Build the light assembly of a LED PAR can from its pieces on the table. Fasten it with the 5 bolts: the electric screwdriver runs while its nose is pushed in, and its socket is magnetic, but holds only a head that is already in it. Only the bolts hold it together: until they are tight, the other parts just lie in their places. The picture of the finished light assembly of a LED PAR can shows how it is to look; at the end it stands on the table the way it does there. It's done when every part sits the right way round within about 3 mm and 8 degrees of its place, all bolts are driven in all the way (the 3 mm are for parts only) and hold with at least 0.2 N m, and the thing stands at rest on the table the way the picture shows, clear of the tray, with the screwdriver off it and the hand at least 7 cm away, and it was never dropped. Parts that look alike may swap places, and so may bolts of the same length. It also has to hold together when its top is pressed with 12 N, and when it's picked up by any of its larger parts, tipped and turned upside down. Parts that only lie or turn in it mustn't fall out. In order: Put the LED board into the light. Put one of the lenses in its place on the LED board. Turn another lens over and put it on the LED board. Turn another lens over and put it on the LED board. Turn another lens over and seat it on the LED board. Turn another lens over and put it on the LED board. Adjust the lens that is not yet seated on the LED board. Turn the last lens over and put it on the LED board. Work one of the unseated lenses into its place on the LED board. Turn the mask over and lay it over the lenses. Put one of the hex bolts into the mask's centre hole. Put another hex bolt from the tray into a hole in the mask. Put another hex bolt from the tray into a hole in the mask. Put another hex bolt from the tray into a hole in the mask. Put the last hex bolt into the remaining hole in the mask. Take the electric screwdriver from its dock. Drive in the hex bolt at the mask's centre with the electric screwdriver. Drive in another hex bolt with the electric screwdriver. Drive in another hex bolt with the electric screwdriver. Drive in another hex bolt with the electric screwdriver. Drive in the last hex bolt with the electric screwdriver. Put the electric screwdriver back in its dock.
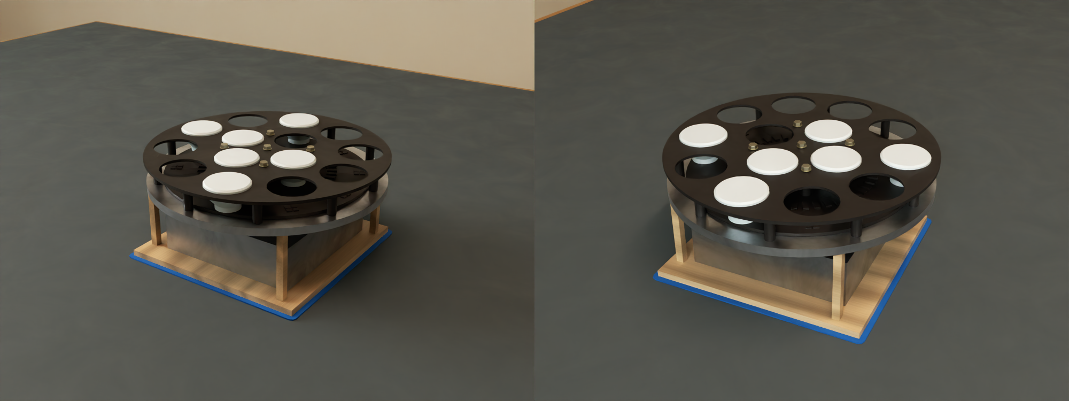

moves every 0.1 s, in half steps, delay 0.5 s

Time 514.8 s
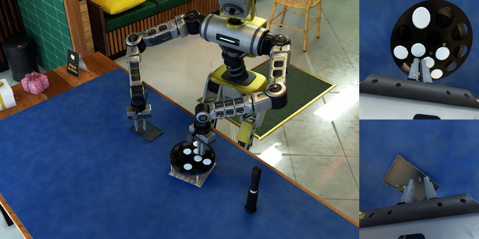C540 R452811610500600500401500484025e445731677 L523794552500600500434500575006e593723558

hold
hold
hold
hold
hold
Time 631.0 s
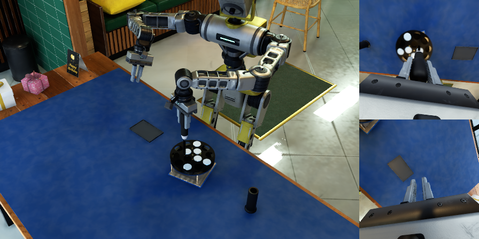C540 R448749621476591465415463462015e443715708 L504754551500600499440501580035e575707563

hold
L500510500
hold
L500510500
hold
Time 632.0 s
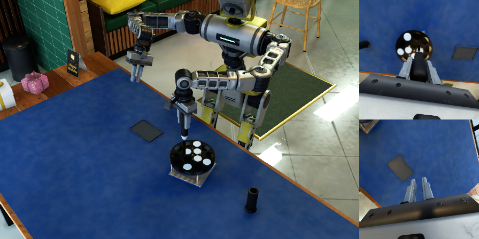C540 R448749621476591465415463462015e443715708 L504754551500600499440501580035e575707563

L500510500
hold
hold
hold
L500510500
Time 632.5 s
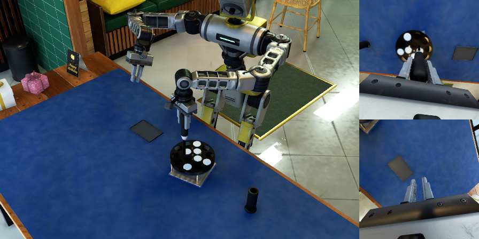C540 R448749621476591465415463462015e443715708 L504754551500600499440501580035e575707563

hold
hold
hold
hold
L500510500
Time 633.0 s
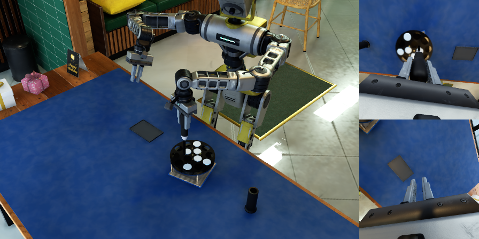C540 R448749621476591465415463462015e443715708 L504754551500600499440501580035e575707563

hold
L500510500
hold
L500510500
hold
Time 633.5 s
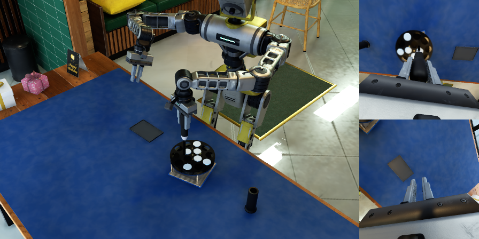C540 R448749621476591465415463462015e443715708 L504754551500600499440501580035e575707563

L500510500
hold
L500510500
hold
L500510500
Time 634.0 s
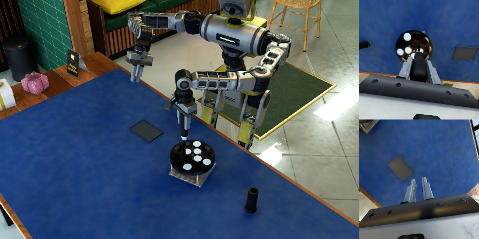C540 R448749621476591465415463462015e443715708 L504755551500600499440501580035e575707563

hold
L500510500
hold
L500510500
hold
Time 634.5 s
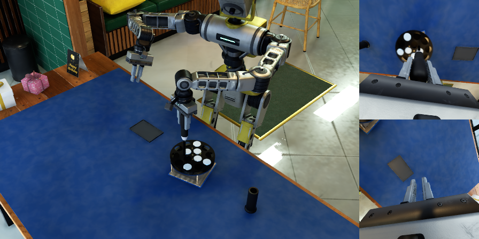C540 R448749621476591465415463462015e443715708 L504755551500600499440501580035e575707563

L500510500
hold
L500510500
hold
L500510500
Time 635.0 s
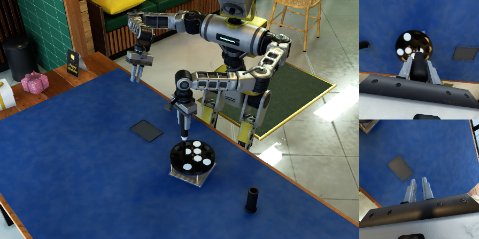C540 R448749621476591465415463462015e443715708 L504755551500600499440501580035e575707563

hold
hold
hold
hold
hold
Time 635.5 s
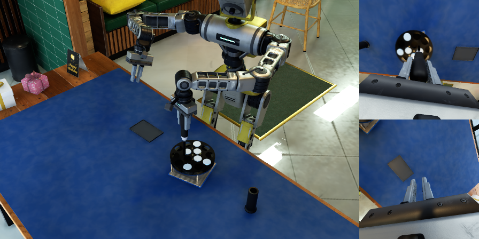C540 R448749621476591465415463462015e443715708 L504755551500600499440501580035e575707563

hold
hold
hold
hold
hold
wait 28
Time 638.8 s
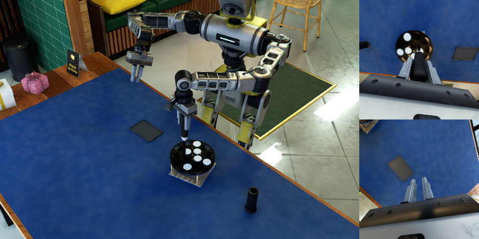C540 R448749621476591465415463462015e443715708 L504755551500600499440501580035e575707563

hold
hold
hold
hold
L500508500
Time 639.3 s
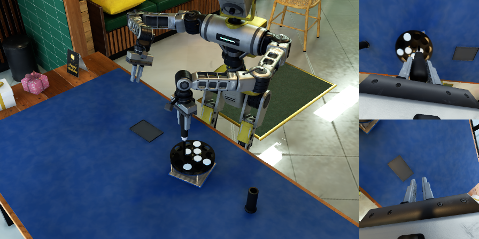C540 R448749621476591465415463462015e443715708 L504755551500600499440501580035e575707563

L500504500
L500496500
L500486500
L502476500
L508464500
L524466502
L541476500
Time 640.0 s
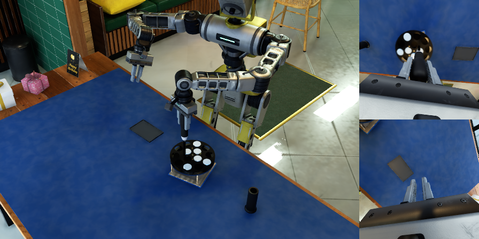C540 R448749621476591465415463462015e443715708 L504755551500600499440501580035e575707563

L553488501
L559498502
L553504503
L539508501
L524510502
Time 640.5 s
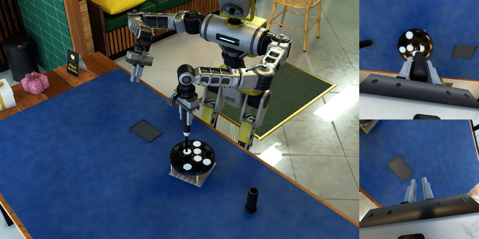C540 R448749621476591465415463462015e443715708 L508749551500600499441500580035e577705562

L512508501
L504504499
hold
hold
hold
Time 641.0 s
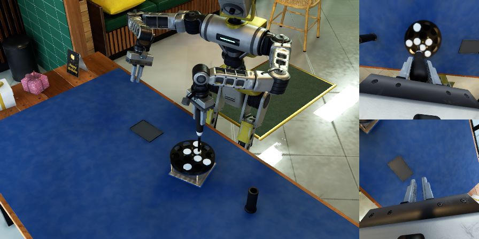C540 R448749621476591465415463462015e443715708 L520749551500600500440500580035e591705557

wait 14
L500502500
L500506500
L502510500
L502510500
L500510500
L500508500
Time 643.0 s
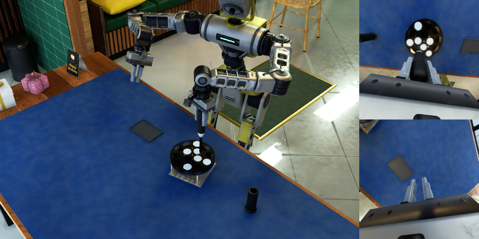C540 R448749621476591465415463462015e443715708 L521750551500600500440500580035e593706557

L500512500
L500510500
hold
hold
L500508500
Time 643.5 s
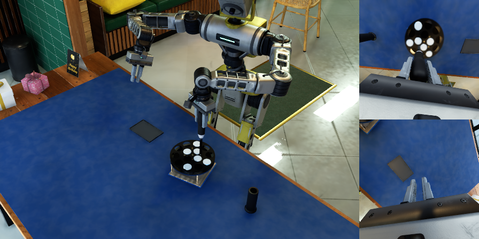C540 R448749621476591465415463462015e443715708 L522752551500600500440500580035e593707557

hold
L500508500
hold
hold
L500508500
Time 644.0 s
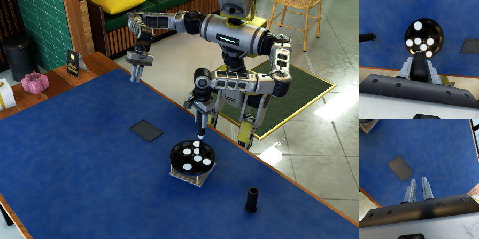C540 R448749621476591465415463462015e443715708 L521753551500600500440500580035e593708557

hold
L500508500
hold
L500508500
hold
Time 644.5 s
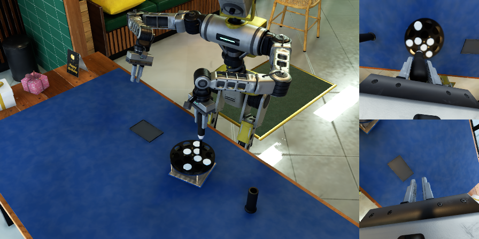C540 R448749621476591465415463462015e443715708 L522754551500600500440500580035e593708557

L500510500
hold
hold
hold
hold
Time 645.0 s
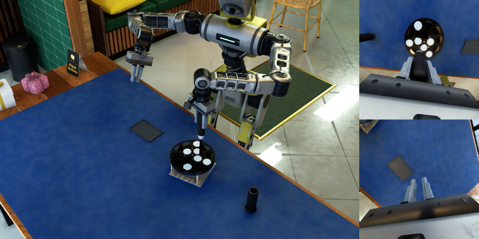C540 R448749621476591465415463462015e443715708 L522754551500600500440500580035e593708557

hold
hold
hold
L500508500
hold
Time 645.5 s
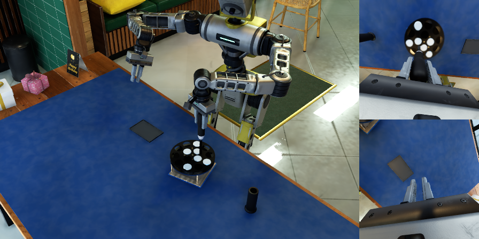C540 R448749621476591465415463462015e443715708 L521754551500600500440500580035e593708557

hold
Le500524500
Re500500500 L500508500
hold
hold
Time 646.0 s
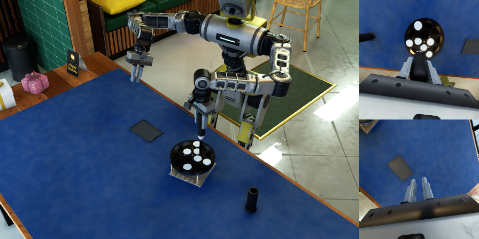C540 R448749621476591465415463462015e443715708 L521754551500600500440501580035e593708557

L500510500
hold
hold
L500508500
hold
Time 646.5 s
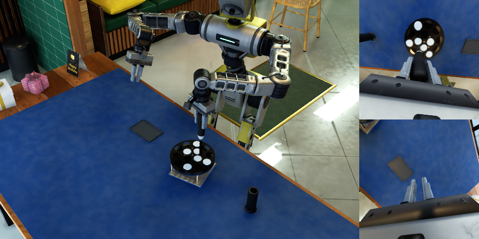C540 R448748621476590465415463462015e443715708 L521754551500600500440501580035e593710557

L500510500
hold
hold
hold
hold
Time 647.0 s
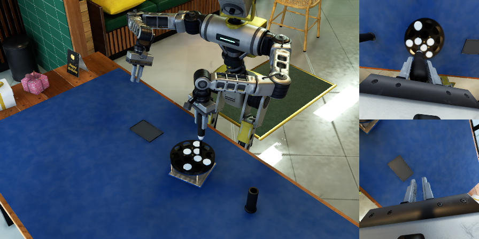C540 R448749621476591465415463462015e443715708 L521754551500600500440500580035e593710557

hold
L500510500
hold
hold
hold
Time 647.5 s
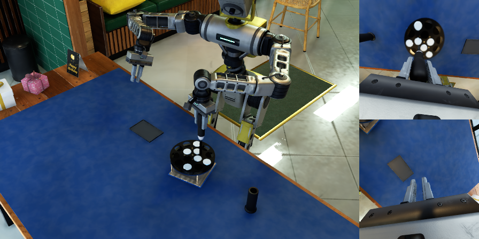C540 R448749621476591465415463462015e443715708 L521755551500600500440501580035e593710557

hold
hold
hold
L500510500
hold
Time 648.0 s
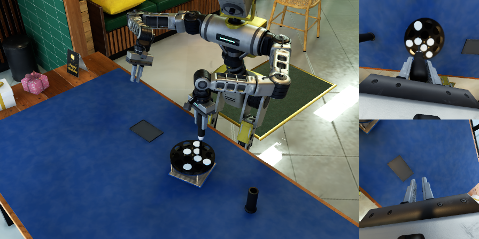C540 R448749621476591465415463462015e443715708 L521755551500600499440501580035e593710557

hold
hold
hold
hold
hold
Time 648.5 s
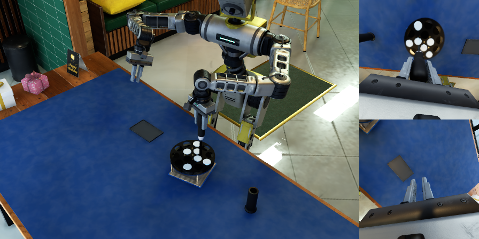C540 R448749621476591465415463462015e443715708 L521755551500600499440501580035e593710557

hold
Le500516500
hold
L500508500
hold
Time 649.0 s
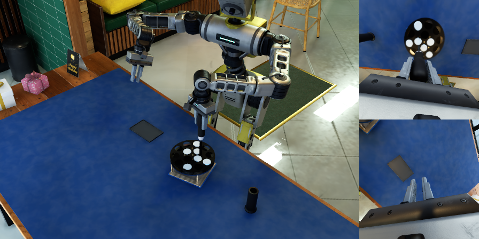C540 R448749621476591465415463462015e443715708 L521755551500600499440501580035e593710557

L500510500
hold
hold
hold
hold
